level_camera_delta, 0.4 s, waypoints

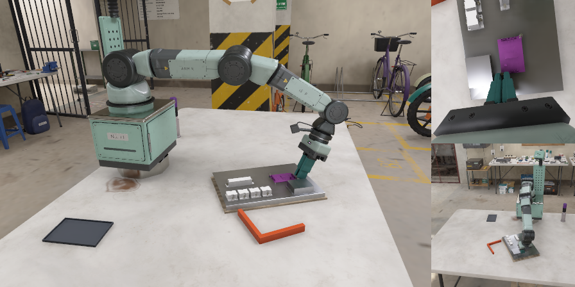R 266 465 870, -39 92 -10, -23 1 97, 6. Camera 1271, -1 37 93, 100 2 0

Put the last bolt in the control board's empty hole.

R500502500500500498506
